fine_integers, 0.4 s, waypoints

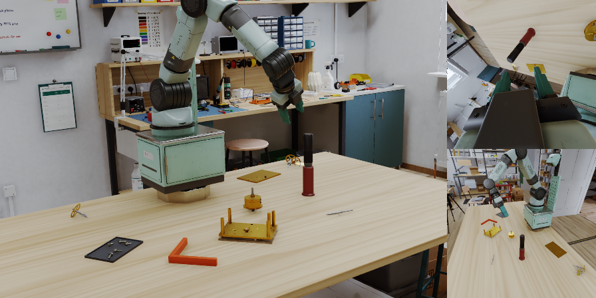R 356 228 320, -33 52 -78, -7 -84 -53, 52. Camera 1736 -913 624, -82 52 -23, 54 84 -4
35551,22806,32003,-25315,-401,4637,5207

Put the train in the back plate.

26137,30892,28366,-23209,1227,6856,3907
